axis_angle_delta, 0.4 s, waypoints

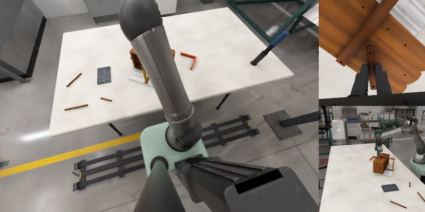R 621 31 184, 0 0 -100, -13 99 0, 11. Base. Camera -11 134 631, 39 -11 -91, -28 -96 0

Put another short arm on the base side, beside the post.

position: 0.0 0.1 -0.9; gripper: 1.0
base: 0.0 0.0 0.0
